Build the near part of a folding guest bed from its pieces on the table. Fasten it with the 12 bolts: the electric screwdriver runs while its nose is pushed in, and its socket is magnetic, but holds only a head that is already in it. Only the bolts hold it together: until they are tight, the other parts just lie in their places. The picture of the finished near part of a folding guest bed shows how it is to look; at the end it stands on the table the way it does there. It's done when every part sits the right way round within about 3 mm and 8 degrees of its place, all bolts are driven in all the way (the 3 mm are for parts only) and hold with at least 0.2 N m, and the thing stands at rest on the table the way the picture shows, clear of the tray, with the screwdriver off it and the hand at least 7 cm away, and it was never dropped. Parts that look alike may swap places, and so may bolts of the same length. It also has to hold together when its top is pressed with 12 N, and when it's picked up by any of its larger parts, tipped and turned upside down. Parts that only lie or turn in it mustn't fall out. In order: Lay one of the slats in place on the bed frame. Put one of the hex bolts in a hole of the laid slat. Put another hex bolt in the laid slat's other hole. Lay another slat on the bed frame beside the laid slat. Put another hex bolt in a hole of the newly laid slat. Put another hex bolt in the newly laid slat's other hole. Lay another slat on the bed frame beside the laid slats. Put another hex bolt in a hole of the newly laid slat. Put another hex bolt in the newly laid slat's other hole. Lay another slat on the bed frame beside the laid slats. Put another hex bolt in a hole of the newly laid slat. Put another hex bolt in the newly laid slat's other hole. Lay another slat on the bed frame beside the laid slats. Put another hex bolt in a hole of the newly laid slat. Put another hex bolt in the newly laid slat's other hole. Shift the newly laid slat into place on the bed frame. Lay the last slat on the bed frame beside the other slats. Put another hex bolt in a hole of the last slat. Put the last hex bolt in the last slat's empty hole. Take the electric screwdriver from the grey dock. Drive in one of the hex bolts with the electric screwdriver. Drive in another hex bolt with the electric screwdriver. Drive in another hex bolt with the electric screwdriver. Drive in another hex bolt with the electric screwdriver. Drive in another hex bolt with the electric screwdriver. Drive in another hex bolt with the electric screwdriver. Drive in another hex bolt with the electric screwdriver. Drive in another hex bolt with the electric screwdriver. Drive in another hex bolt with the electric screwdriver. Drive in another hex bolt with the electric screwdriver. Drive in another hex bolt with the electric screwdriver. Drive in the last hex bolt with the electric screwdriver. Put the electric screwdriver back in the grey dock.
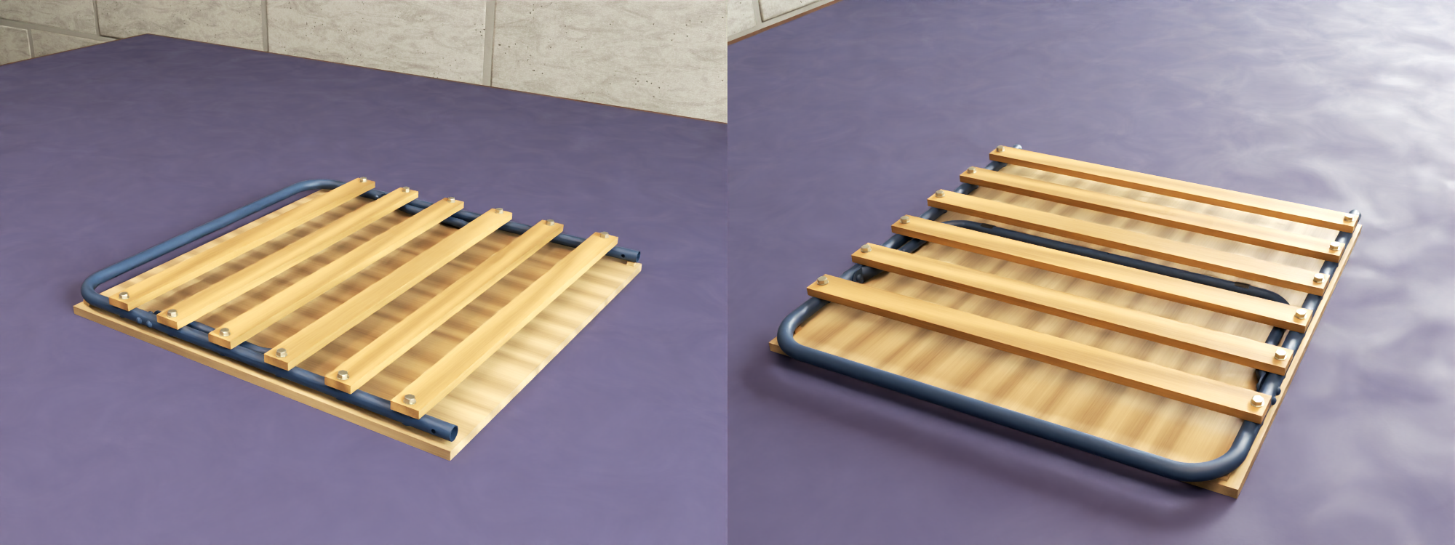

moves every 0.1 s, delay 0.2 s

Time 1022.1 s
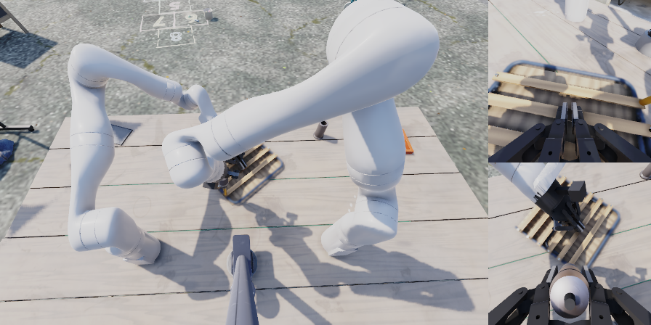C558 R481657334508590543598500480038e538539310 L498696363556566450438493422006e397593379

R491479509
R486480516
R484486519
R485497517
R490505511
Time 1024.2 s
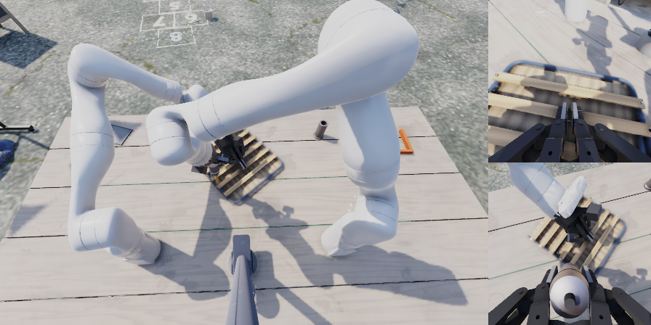C558 R474651343508590544598501480038e536541313 L498696363556566450438493422007e397593379

hold
hold
hold
hold
hold
hold
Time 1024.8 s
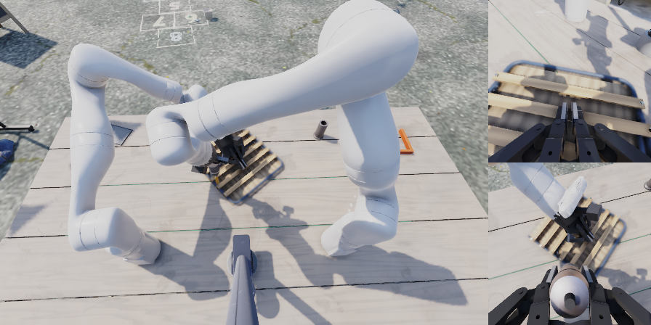C558 R474651343508590544598501480038e536541313 L498696363556566450438493422007e397593379

hold
hold
hold
hold
hold
hold
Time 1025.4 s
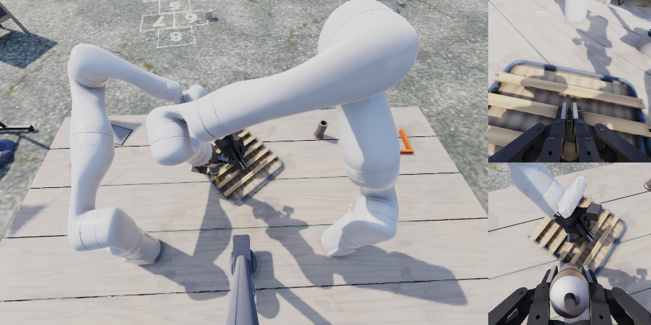C558 R474651343508590544598501480038e536541313 L498696363556566450438493422007e397593379

hold
hold
hold
hold
hold
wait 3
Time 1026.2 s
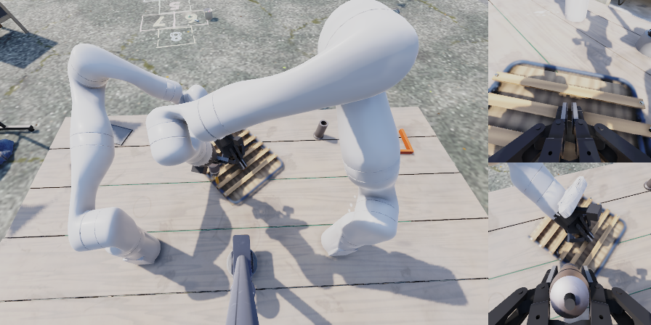C558 R474651343508590544598501480038e536541313 L498696363556566450438493422007e397593379

hold
hold
hold
hold
hold
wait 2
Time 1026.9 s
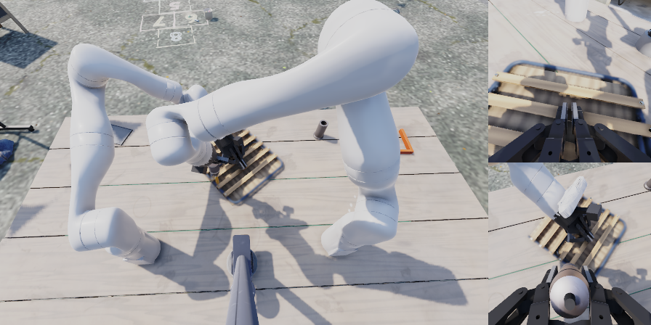C558 R474651343508590544598501480038e536541313 L498696363556566450438493422007e397593379

hold
hold
hold
hold
hold
